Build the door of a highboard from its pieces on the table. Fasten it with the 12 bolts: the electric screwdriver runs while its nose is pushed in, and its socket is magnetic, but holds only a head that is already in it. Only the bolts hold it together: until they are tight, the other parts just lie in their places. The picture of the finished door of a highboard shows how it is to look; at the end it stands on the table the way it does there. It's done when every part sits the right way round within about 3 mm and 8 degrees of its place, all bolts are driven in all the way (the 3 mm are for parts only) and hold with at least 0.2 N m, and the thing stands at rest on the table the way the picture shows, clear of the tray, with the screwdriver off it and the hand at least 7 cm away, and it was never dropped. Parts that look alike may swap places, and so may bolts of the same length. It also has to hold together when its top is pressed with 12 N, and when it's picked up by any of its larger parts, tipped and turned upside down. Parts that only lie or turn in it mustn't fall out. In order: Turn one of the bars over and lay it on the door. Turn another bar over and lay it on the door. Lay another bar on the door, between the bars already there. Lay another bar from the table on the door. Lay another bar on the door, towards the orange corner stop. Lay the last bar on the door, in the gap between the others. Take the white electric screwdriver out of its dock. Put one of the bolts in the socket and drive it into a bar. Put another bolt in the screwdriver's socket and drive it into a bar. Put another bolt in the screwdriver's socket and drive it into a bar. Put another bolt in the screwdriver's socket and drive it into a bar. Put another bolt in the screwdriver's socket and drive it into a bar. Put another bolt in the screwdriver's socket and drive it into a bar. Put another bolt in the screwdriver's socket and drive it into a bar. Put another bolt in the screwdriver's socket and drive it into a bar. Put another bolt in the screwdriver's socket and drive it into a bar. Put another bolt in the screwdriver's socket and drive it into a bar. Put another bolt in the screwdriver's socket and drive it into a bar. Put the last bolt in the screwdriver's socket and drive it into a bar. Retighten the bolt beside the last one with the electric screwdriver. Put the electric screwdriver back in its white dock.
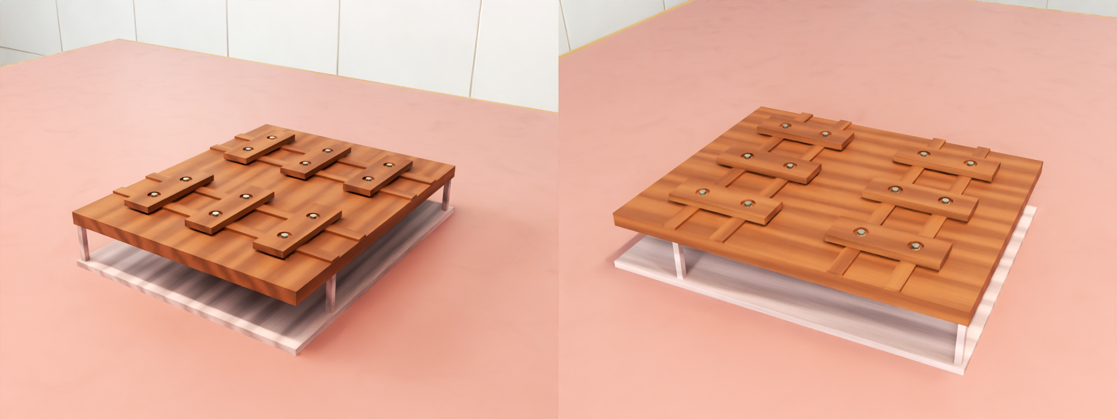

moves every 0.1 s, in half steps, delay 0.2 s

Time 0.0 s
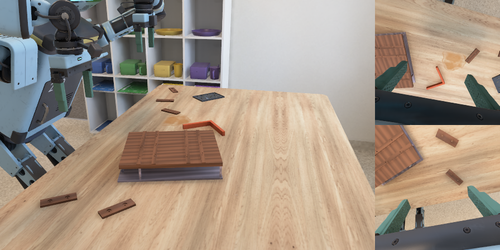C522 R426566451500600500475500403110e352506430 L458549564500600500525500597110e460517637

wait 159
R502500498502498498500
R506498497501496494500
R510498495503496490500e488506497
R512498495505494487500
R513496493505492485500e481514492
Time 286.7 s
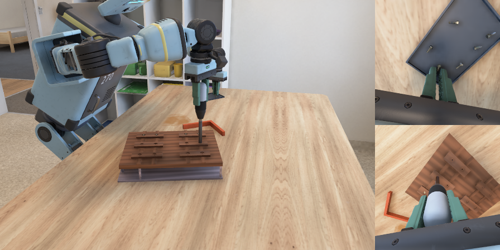C522 R509580493500600499443500418036e437540468 L537630681500600500416500554007e475565724

hold
hold
hold
R500514500
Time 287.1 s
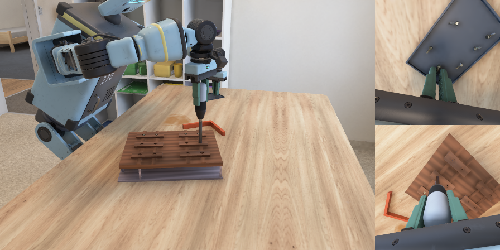C522 R509580493500600499443500418036e437540468 L537630681500600500416500554007e475565725

hold
hold
hold
hold
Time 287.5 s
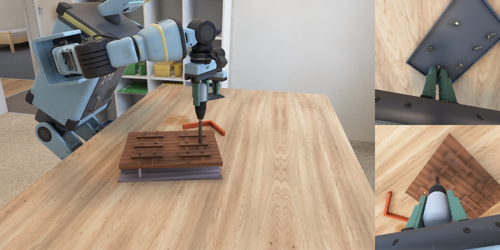C522 R508581493500600499443499418036e437540468 L537630681500600500416500554007e475565725

L502502500
L502504500
L500506498
hold
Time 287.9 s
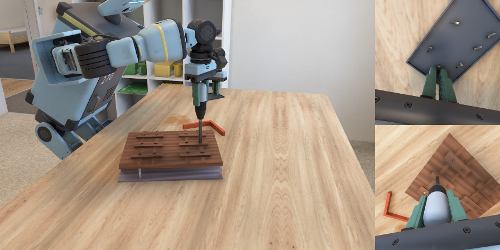C522 R508581493500600499443500418036e437540468 L537630681500600500416500554007e475565724

R500514500
L500502500500500500493
hold
hold
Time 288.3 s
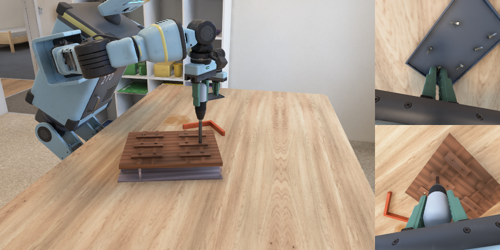C522 R508581493500600499443500418036e437540468 L537631681500600500416500554003e475565724

hold
hold
hold
hold
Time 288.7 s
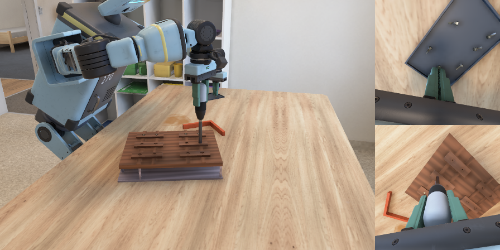C522 R508581493500600499443500418036e437540468 L537631681500600500416500554002e475565725

hold
hold
L502502498500500500509
hold
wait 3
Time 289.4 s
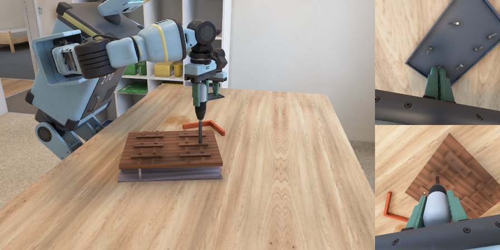C522 R508581493500600499443500418036e437540468 L537631680500600500416500554003e475565724

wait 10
L500500500
R500508500 L500490500
R500500500 L502478498
R500490500 L499462492496498502500
R500482502 L496452482488498505500
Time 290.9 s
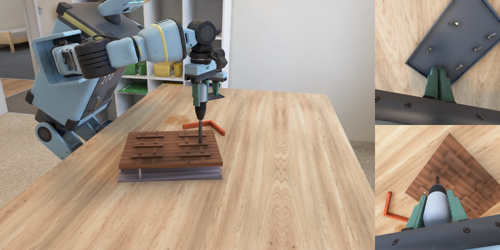C522 R509580493500600499443500418036e437540468 L537629680500600500416500554003e474565725

R502472518 L488444459477496508500
R502466542 L479442434465494514500
R505468568 L475450414459494516500
R507470588 L474462402460494518500
